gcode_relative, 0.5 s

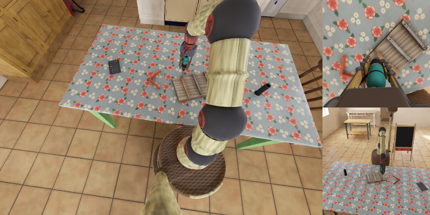R 587 -189 928, 1 -1 -100, -75 -66 0, 34. Base. Camera 34 171 1632, 38 -13 -91, -31 -95 0

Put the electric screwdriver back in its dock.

G91 G1 X0.0 Y0.0 Z0.0 A0.0 B0.0 C0.0 S0.0
